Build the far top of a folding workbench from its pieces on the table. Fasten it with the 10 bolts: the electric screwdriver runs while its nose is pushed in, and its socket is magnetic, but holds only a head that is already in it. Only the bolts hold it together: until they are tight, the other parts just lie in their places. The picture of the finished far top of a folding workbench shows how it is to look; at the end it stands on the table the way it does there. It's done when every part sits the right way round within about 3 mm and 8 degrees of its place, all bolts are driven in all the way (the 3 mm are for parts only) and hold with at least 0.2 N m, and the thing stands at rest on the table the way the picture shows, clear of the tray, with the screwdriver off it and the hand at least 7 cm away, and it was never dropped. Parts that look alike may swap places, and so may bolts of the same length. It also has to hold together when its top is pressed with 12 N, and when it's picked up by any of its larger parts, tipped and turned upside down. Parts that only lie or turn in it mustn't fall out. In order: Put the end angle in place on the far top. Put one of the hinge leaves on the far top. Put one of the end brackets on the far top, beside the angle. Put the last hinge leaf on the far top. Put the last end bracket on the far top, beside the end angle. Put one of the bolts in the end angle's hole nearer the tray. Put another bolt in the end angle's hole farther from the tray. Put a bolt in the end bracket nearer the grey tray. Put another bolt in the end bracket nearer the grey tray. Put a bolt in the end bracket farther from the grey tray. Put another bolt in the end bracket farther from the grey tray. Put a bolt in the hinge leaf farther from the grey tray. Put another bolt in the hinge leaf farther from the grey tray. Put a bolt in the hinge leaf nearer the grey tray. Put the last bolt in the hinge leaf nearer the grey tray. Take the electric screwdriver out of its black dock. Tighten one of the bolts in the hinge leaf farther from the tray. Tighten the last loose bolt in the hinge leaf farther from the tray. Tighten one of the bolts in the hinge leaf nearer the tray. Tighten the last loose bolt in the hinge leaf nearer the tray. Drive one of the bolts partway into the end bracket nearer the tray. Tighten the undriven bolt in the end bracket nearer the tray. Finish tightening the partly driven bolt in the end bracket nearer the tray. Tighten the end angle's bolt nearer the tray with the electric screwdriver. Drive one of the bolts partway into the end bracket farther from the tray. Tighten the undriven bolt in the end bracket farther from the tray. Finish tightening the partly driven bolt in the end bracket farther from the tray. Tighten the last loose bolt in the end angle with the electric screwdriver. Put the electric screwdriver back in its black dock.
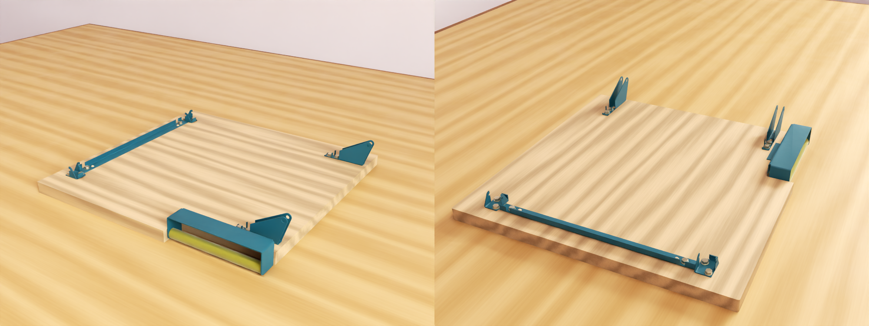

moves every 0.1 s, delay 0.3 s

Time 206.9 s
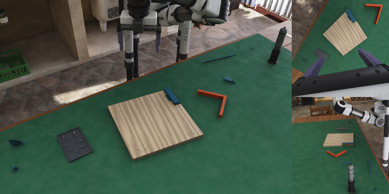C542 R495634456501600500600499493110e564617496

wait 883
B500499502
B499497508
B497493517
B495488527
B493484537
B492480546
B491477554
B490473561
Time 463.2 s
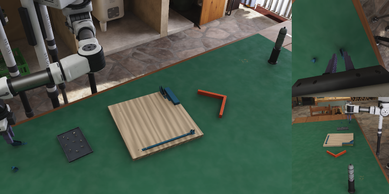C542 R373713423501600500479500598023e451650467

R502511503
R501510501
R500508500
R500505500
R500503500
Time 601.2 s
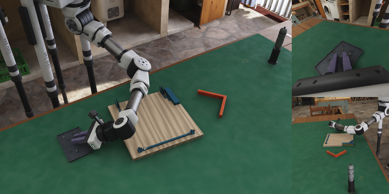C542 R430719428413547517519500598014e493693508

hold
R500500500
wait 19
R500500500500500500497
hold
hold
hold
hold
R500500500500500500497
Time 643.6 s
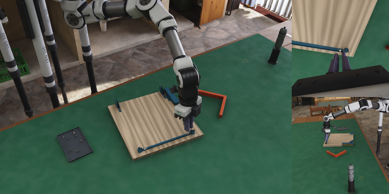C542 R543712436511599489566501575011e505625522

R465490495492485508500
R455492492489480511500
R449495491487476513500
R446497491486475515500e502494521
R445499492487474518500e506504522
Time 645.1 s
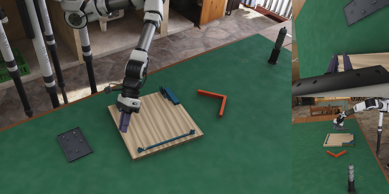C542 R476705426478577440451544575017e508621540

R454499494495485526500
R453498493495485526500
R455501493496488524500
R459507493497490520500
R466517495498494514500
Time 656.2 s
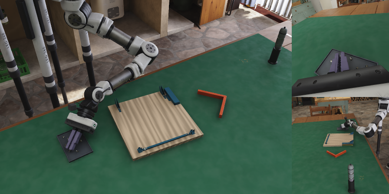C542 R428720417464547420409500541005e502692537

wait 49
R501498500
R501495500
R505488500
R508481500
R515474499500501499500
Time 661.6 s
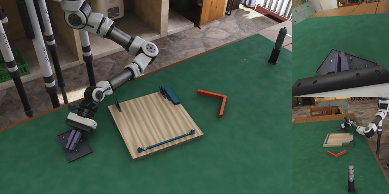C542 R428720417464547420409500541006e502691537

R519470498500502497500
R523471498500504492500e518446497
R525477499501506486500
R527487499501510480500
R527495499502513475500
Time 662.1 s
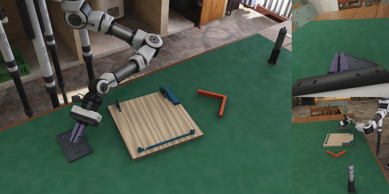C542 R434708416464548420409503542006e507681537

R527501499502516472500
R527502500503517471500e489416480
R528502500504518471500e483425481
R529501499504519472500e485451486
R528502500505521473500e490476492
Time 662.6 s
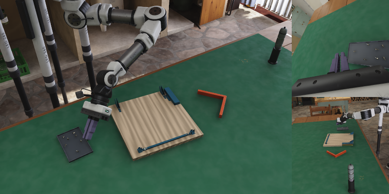C542 R448704416470563428428535560006e511645532

R528502500506522474500e496493495
R527502500506523475500e500503496
R527502500507524475500
R528502501508524476500
R528501500508525477500
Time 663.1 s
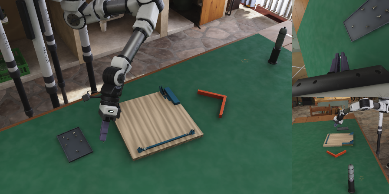C542 R462705416482580443476553582006e506623526

R528501500509526479500
R528501501510526480500
R528501501510526481500
R528502501511527482500
R527505501511524485500
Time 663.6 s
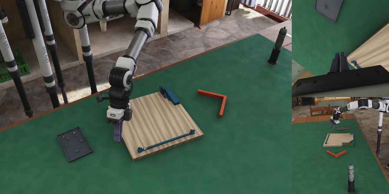C542 R477706416495592461533539586006e504622522

R525509500509520488500
R522513500506514491500
R517515499504509495500
R512514500502504498500
R507510500
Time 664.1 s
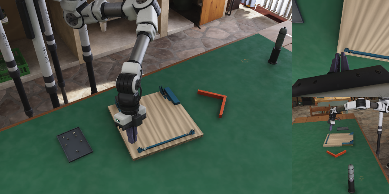C542 R490708416507597477572512568006e502624515

R503505500500500499500
hold
hold
hold
hold
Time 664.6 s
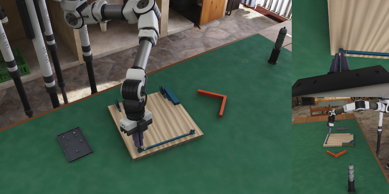C542 R495713416509597479576507564006e502627513

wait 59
R499501500502500500500
R497504502506500498500
R495507504509499497500
R496508504509499497500
R497508503507499498500
R498507501
R500505501501500499500
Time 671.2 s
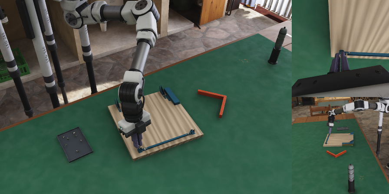C542 R493715417511598486576501565006e500627510

hold
R500500500
hold
hold
hold
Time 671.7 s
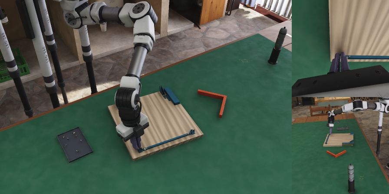C542 R493717418513599492576495565006e498628506

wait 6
R500501500
R500503500
R500504500
hold
hold
hold
hold
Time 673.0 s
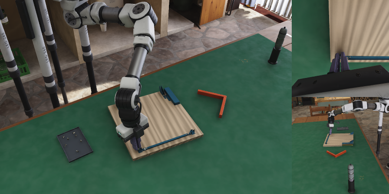C542 R493718417513599492576495565006e498629506

hold
hold
hold
hold
hold
hold
hold
R500500500500500500514
R500500500500500500505
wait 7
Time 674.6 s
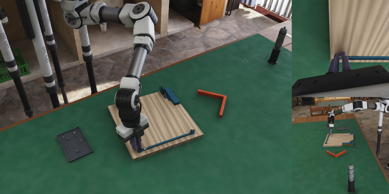C542 R493718417513599492576495565011e498629506

hold
hold
R500498500
R500493499
R501487498
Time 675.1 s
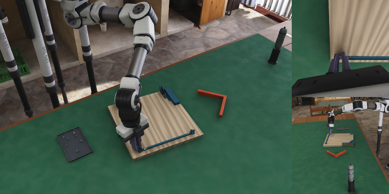C542 R493718417513599492576495565011e498629506

R502484497
R503486497
R503492498
R501497499
hold
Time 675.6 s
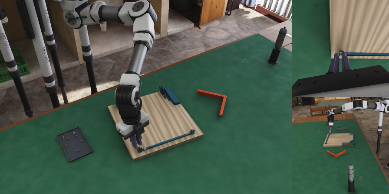C542 R493713417513599492576495565011e498627506

hold
hold
hold
hold
hold
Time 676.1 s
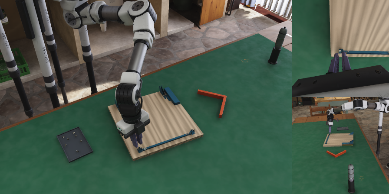C542 R494712416513599492576495565011e498626506

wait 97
R500499500500500500506
R498496501
R494493501499499501500
R489490502497495502500
R484489502494490504500
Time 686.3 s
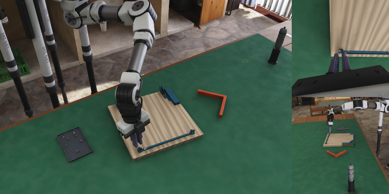C542 R494712416513599492576495565011e498626506

R478490503491484507500
R474492503489480509500
R472495503487476512500e509497520
R471498503486474514500e513507522
R471499503487473516500
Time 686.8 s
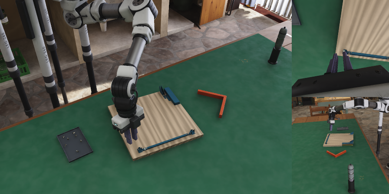C542 R487707417510598485566505575017e499623510

R471499503488473517500
R471499503488474519500
R471499503488475520500
R471498503489475521500
R471498503490476522500
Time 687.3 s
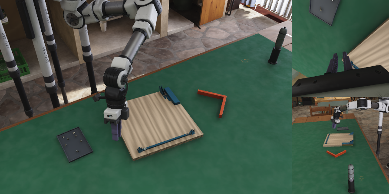C542 R473706419497594465523534591017e504623520

R472498504491476523500
R472498504492477525500
R472498504493478526500
R472498504493480526500
R471497504493481527500
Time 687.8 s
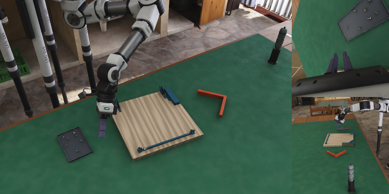C542 R458705420485582444469549581017e508627528

R472497504494481528500
R472498504495483528500
R472499503495485527500
R474504504496488524500
R476510504497491519500
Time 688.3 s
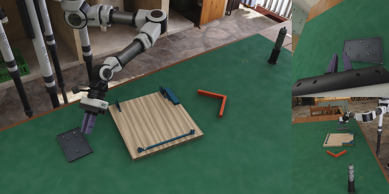C542 R443704423474564428423531556017e512654537

R478518504498494512500
R480523504499497507500
R483524504
R486523503
R489518502500500500500e492514501
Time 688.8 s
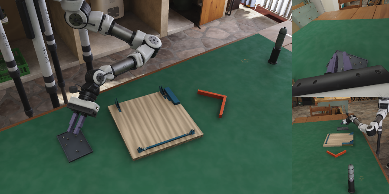C542 R431707425468548419408502538017e504688543

R493512502
R497506501
hold
hold
hold
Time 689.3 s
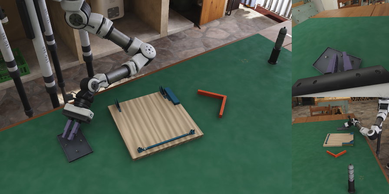C542 R424717426467547418407500537017e499699545

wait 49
R500500500500500500497
R500500499500500500507
R499501497
R498503494
R497504492
R497504493
R498505495500501500500
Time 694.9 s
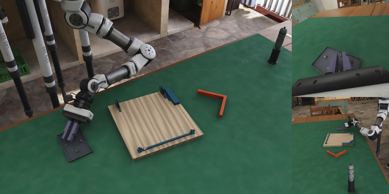C542 R424718426467547418407500537014e498699544

R499504498
R500504500
hold
hold
hold
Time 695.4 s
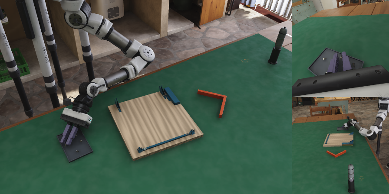C542 R423720423466547419408500538014e497700542

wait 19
R500500500500500500497
hold
hold
hold
R500500500500500500497
hold
R500500500500500500497
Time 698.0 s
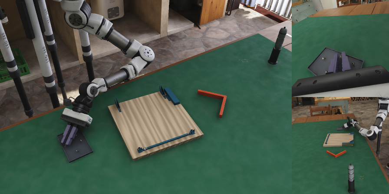C542 R423720423466547419408500538011e497700542

hold
hold
R500500500500500500508
hold
hold
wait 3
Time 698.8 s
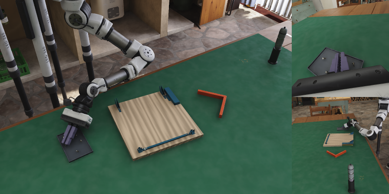C542 R423720423466547419408500538005e497700542

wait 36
R500499500
R501497500
R502492499
R506484498
R511477497e512480495
R518471497502499501500
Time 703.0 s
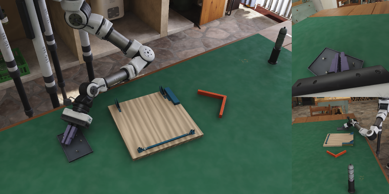C542 R423720423466547419408500538006e497700542

R525470496506498502500
R532475495511497504500
R537483494517495505500
R540493494524492507500
R542499495529489508500
